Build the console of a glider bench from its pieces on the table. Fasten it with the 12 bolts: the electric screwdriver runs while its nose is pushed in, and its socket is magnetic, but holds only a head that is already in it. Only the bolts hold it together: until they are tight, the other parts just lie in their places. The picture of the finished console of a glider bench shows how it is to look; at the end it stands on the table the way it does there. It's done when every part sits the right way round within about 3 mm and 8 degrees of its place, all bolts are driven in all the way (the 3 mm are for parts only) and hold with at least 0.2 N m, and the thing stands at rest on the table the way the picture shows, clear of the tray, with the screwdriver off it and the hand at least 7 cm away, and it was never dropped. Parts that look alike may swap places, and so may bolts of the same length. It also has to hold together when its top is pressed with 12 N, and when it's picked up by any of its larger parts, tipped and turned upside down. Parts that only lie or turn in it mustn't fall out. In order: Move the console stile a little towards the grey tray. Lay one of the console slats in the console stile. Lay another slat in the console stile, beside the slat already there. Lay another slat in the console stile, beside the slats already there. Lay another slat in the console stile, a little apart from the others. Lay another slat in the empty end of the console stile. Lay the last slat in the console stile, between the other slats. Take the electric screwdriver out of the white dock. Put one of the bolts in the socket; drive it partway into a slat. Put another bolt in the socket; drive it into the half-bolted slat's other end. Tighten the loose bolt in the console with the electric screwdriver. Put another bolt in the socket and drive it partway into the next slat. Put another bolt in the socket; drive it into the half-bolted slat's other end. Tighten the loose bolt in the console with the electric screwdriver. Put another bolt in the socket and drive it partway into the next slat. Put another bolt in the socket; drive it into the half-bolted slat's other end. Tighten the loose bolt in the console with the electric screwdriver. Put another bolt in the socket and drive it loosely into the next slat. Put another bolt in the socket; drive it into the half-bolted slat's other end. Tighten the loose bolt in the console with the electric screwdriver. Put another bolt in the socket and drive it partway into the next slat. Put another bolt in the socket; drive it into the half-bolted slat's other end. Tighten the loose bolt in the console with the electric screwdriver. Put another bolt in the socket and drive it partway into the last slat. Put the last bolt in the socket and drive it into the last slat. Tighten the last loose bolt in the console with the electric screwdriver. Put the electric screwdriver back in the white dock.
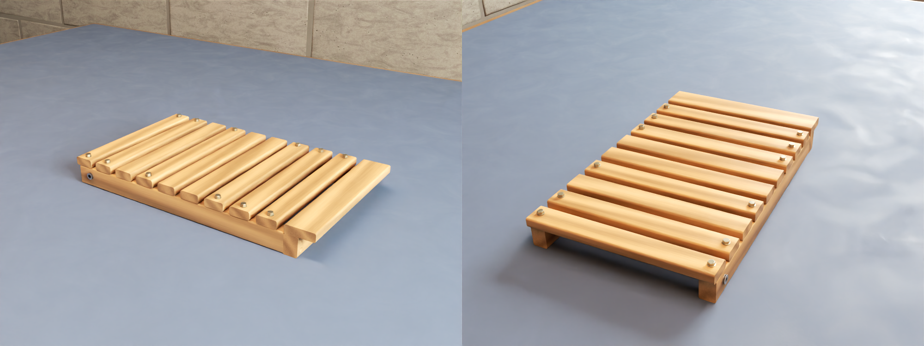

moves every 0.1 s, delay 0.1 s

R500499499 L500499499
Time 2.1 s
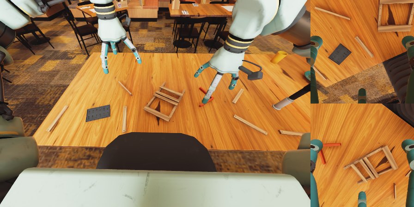C554 R553576326500600500400500502142t500418647i571541647m429541647e615539301 L460566356500600500600500498142t500582647i571459647m429459647e404520315

hold
hold
hold
L499499498
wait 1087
R497501500500499500500t500505500i496498500m504498500 L498501498t500495500i495503500m505503500
R491510507500493500500t500512500i490494500m510494500 L491509494500498500500t500488500i489506500m511506500
R484521515500486500500t500511500i490494500m510494500 L481519489500496500500t500488500i490506500m510506500
R478532525500478500500t500509499i491495499m509495499 L469532485500494500500t500491500i491505500m509505500
R474540532500473500500t500506500i491495500m509495500 L462540482500492500500t500494500i490506500m510506500
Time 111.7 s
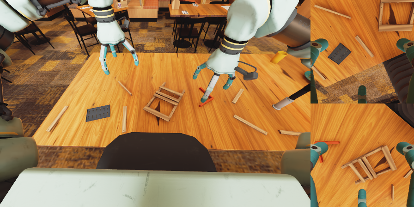C554 R549582331500600499401500489121t500431647i559534647m441534647e611541305 L455571353500600500600500501121t500569647i559466647m441466647e398524313

R471543537501470500500t500505500i490495500m510495500 L459545481500492500500t500495500i490506500m510506500
R469544539501469500500t500506500i496498500m504498500 L459547480500491500500t500495500i491505500m509505500
R468546539501469500500t500507500i496498500m504498500 L459546479500491500500t500493500i490506500m510506500
R469548539501469500500t500508500i497498500m503498500 L459546477500491500500t500492500i490506500m510506500
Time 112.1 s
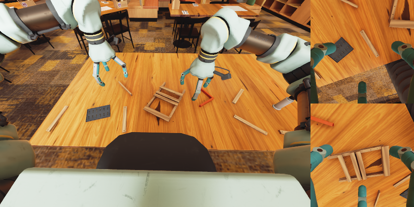C555 R541595342500600499409500459106t500438647i552530647m448530647e602548313 L443585348500600500600500510102t500563647i549472647m451472647e385535306

R470549538501469500500t500500501i493496500m507496500 L459546477500491500500t500492500i490506500m510506500
R471548537501469500500t500511500i479488498m521488498 L459546476500491500500t500492500i490506500m510506500
R472546535501470501500t500524497i466480492m534480492 L459547479500491500500t500491500i490506500m510506500
R474543533501472501500t500528496i470483492m530483492 L458548482500491500500t500491500i489506500m511506500
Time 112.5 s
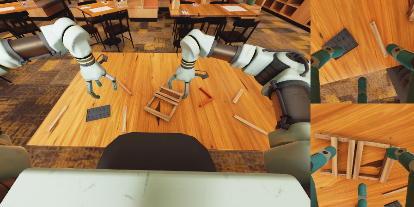C554 R529613356500600499432499427064t500453647i532518645m468518645e589555320 L428603340500600500598500522073t500551647i536480647m464480647e373545296

R479535526501477501500t500491500i517510502m483510502 L457548483500491500500t500489500i495503500m505503500
R485525518501484500500i528516505m472516505 L457547482500491500500t500488500i495503500m505503500
R492513509501491500500 L458544480500492500500t500488500i497502500m503502500
Rt500494500 L462539480500493500500t500496499i493504498m507504498
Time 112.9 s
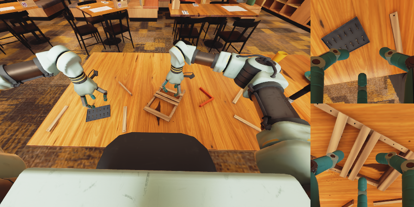C555 R523623364500600499449499414085t500447647i542525647m458525647e581560323 L415618335501600500595499530054t500539647i529483647m471483647e364553284

L472530484500494500500t500488496i482510493m518510493
L482520490t500480492i474515487m526515487
L492510495t500483494i481511490m519511490
R501499500 L497503498500499501500t500506504i514492506m486492506
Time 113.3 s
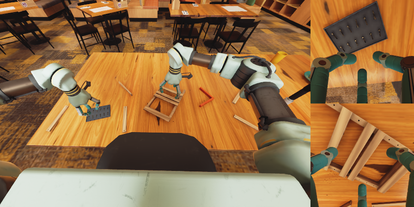C554 R523624364500600500450500413095t500444647i548528646m452528646e580560323 L406628331501600500593499536011t500521642i509495638m492495638e361556277

Lt500513506
R501499499
hold
Lt500500499
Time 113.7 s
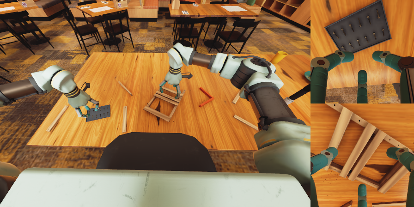C554 R523624364500600500450500413096t500444647i548528646m452528646e580560323 L405629331500600500593500537043t500531647i525486647m475486647e361556277

hold
Lt500500501
Lt500501501
hold
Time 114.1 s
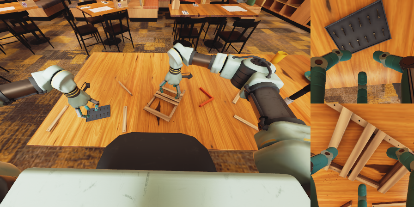C554 R523624364500600500450500413096t500444647i548528646m452528646e580560323 L405628331500600500593500537046t500531647i527485647m473485647e361556277

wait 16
R497504499
R490516498
R484528498 L501499499
R482535497 L501499499
